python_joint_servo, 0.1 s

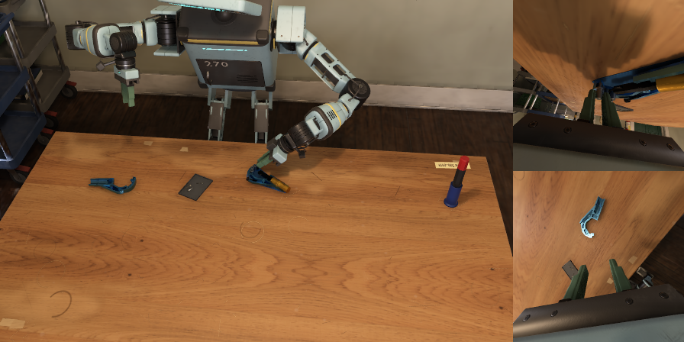R joints 138 66 -84 124 -88 94 -74, 466 -300 1032, 34 0 -94, -70 -67 -25, 40. L joints 77 53 -57 102 102 -64 123, 492 170 800, 0 -70 -71, 100 -1 1, 13. Torso joints 359. Base. Camera 1944 378 2157, -72 -11 -69, -12 99 -3
right.servo_j([2.412, 1.147, -1.464, 2.159, -1.542, 1.642, -1.295])
right.gripper.move(0.040)
left.servo_j([1.350, 0.917, -0.990, 1.783, 1.772, -1.114, 2.149])
left.gripper.move(0.013)
torso.move(0.359)
base.move(0.000, 0.000, 0.000)

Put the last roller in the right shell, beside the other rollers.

left.servo_j([1.341, 0.913, -0.995, 1.781, 1.764, -1.107, 2.146])
left.gripper.move(0.000)
